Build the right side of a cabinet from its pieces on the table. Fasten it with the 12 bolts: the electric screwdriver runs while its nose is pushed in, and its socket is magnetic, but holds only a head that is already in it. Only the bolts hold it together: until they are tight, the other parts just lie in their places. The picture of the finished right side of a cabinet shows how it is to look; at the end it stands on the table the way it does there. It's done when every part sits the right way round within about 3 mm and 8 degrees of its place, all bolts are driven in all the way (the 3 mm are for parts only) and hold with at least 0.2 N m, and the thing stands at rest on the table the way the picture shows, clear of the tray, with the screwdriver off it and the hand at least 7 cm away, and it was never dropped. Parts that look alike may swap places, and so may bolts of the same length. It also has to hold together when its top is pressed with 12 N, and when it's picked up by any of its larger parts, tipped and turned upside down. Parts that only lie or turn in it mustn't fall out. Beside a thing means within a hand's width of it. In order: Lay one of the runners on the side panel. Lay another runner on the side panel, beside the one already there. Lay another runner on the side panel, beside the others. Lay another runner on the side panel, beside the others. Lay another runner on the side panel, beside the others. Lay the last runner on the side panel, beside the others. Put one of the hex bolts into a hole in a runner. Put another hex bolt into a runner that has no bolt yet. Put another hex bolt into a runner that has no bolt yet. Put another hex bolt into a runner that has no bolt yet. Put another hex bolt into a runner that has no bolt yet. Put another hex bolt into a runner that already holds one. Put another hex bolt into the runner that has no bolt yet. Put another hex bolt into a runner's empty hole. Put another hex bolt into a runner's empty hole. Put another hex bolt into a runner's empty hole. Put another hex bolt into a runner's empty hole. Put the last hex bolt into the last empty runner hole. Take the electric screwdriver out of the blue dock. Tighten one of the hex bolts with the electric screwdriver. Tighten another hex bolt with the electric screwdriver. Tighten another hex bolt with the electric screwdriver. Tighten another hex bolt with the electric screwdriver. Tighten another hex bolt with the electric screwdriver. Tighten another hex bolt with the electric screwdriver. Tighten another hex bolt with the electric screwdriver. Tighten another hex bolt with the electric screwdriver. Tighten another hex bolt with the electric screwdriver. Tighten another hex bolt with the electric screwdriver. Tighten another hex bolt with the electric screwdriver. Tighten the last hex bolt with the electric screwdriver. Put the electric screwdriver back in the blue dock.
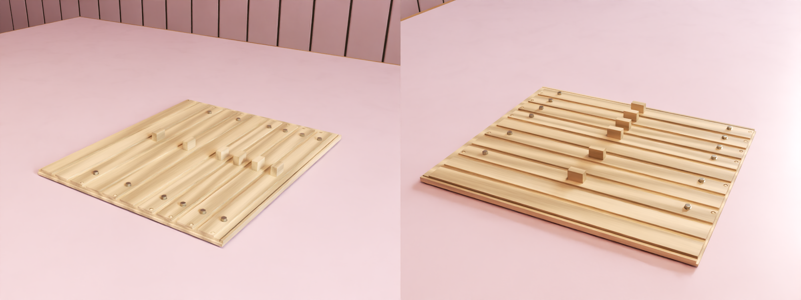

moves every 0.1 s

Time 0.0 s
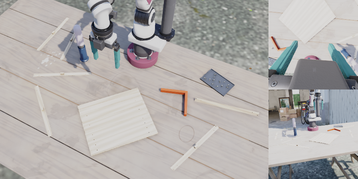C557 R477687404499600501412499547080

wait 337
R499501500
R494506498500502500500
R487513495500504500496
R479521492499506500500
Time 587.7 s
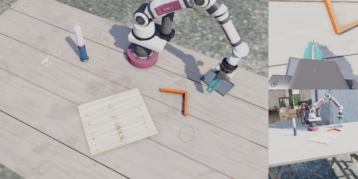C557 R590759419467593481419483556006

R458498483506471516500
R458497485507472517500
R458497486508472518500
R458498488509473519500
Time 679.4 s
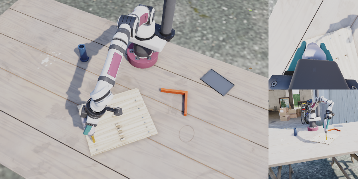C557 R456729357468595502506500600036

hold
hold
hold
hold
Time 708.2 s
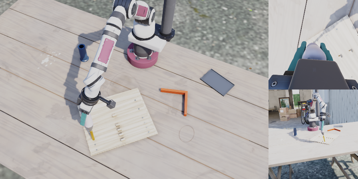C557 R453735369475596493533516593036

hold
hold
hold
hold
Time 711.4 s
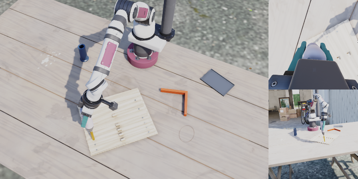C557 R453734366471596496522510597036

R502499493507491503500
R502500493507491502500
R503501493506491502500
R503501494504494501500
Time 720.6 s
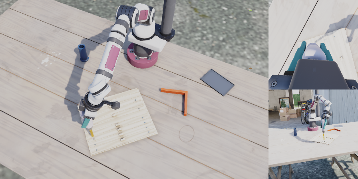C557 R454729364468595502507500600036

R503500501499505502500
R506501502498511503500
R508501503498512504500
R509502503497510505500
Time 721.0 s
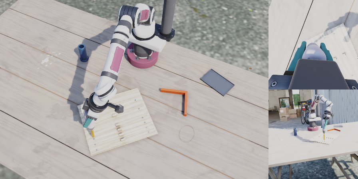C557 R456730365463593504521504598036

R509503504496508506500
R511504504496507506500
R512504505495506508500
R513506505494505508500
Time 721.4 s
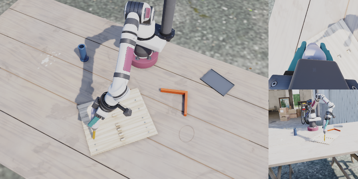C557 R461733366452588501529515594036

R509504504496503505500
hold
hold
hold
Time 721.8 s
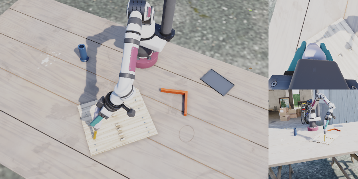C557 R463734367450587500531517594036

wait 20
R500499500
R499500500
R499501500
R499501500
R500501500
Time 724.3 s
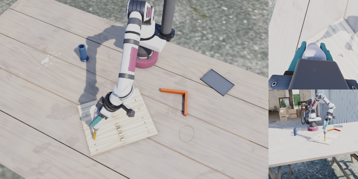C557 R462734367450587500531517594036

hold
R500500500
R500501500500500500500
hold
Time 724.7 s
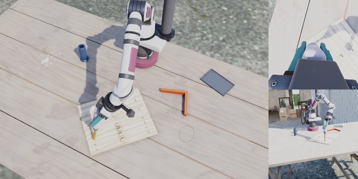C557 R462734367450586500531518594036

hold
R500502500
R500503500
hold
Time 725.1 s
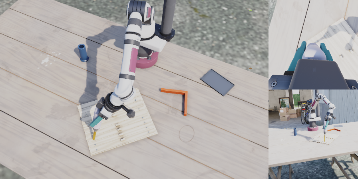C557 R462735367449586500531518594036

hold
hold
hold
hold
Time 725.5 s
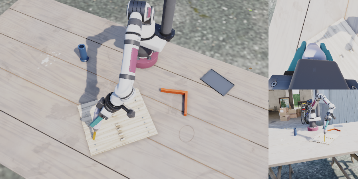C557 R462735367449586500530518594036

hold
hold
hold
hold
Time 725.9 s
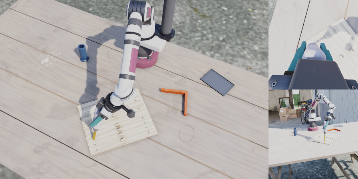C557 R462735367449586500531518593036

hold
hold
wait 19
R497501498502498497500
R494499496504494495500
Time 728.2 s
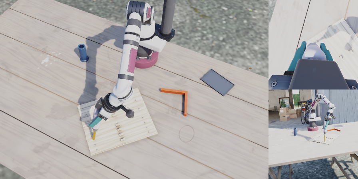C557 R461735366451587501529515595036

R492500495505492494500
R491500495505491493500
R491501495505491493500
R491501494505491493500
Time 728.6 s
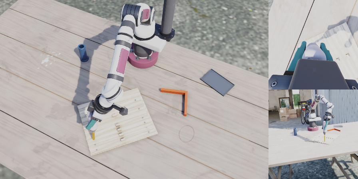C557 R458734364459591501518507598036

R491501494504491493500
R491501494504492493500
R494501496503494495500
R498502499
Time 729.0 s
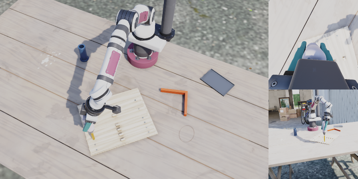C557 R455734362468595503508500600036

R500502500
hold
hold
hold
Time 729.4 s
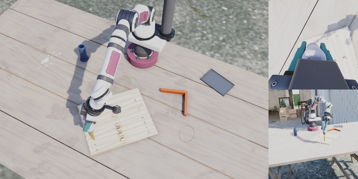C557 R455734362468595503507500600036

hold
hold
hold
hold
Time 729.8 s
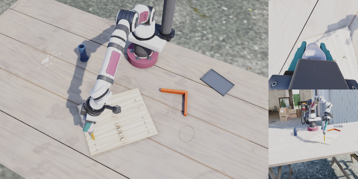C557 R455734362468595503507500600036

hold
hold
hold
hold
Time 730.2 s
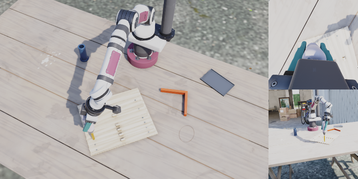C557 R455734362468595503507500600036

hold
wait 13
R500500500
R500499500
R500498499
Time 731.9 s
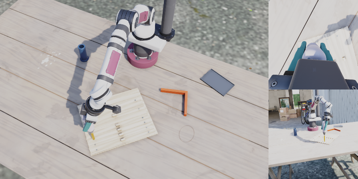C557 R455734362468595503507499600036

R499495500
R499491502
R500490504
R500491503
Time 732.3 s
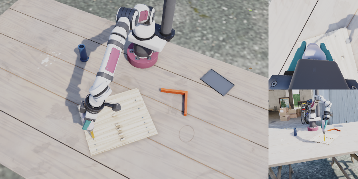C557 R455731363468595503507500600036

R500492502
hold
hold
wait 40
R500499499
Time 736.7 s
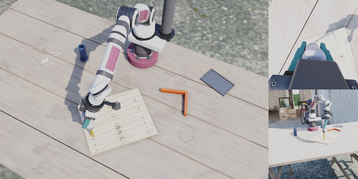C557 R455729363468595503507500600036

R499502497
R499506495
R500506496
R500505499
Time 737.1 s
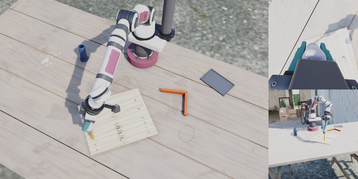C557 R454732362468595503507499600036

R500504500
R500503500
R501502500
hold
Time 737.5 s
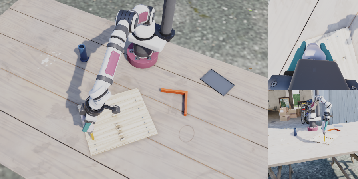C557 R454734362468595503507500600036

hold
R500499500
R501500500
hold
hold
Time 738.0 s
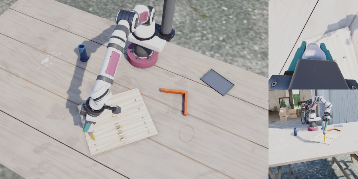C557 R455734362468595503507500600036

hold
hold
R500499501
R500500501
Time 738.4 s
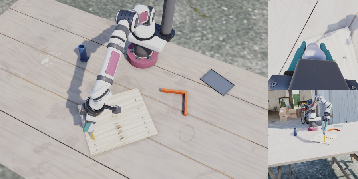C557 R455734362468595503507500600036

R500501500
hold
hold
hold
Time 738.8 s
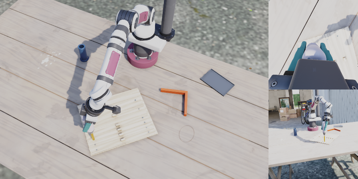C557 R454734362468595503507500600036

hold
hold
hold
hold
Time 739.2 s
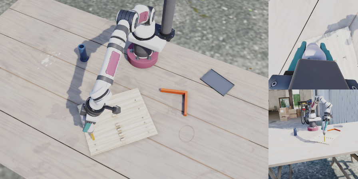C557 R454734362468595503507500600036

hold
hold
hold
hold
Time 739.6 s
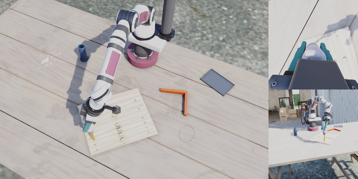C557 R455734362468595503507500600036

hold
hold
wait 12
R500501500
R500502501
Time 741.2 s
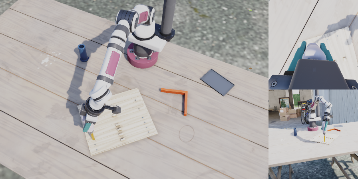C557 R455734362468595503507500600036

hold
R500502500
R500504500
R500505500
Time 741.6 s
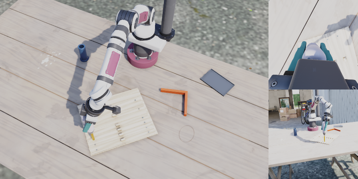C557 R454735362468595502507500600036

hold
hold
hold
hold
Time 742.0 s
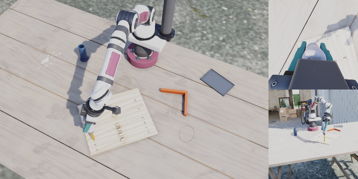C557 R455735362468595503507500600036

R500503501
hold
R500503500
R500504500
